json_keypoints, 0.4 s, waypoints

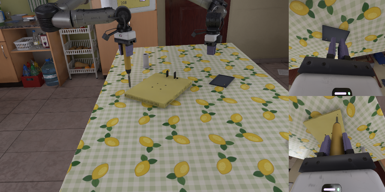R 427 -211 240, 0 0 -100, -93 -38 0, 31. L 479 270 163, 0 0 -100, -50 87 0, 11. Base. Camera 1439 -606 571, -80 38 -47, 45 89 -6
{"right": {"points": [427.0, -210.5, 360.2, 451.1, -201.2, 240.2, 403.3, -220.6, 240.2]}, "left": {"points": [479.4, 269.5, 283.5, 471.7, 283.0, 163.5, 486.8, 256.5, 163.5]}, "base": [0.0, 0.0, 0.000]}

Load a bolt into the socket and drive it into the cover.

{"right": {"points": [425.5, -217.1, 346.4, 434.8, -213.9, 226.4, 416.2, -221.4, 226.4]}, "left": {"points": [480.0, 269.9, 283.9, 472.2, 283.3, 163.9, 487.4, 256.8, 163.8]}}
